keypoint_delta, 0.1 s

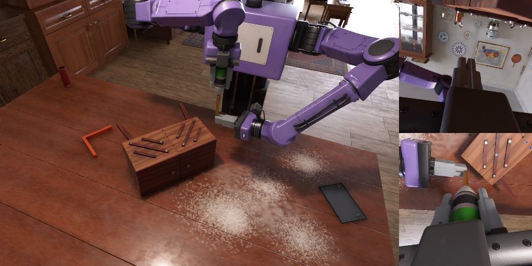R 75 416 663, -1 100 -1, -99 -1 12, 37. L 84 556 658, -87 15 47, -47 0 -88, 1. Base. Camera 785, 2 69 73, 100 -3 0

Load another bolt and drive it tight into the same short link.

R500498500491501501510501499 L500499500502499504498499496 B500500500
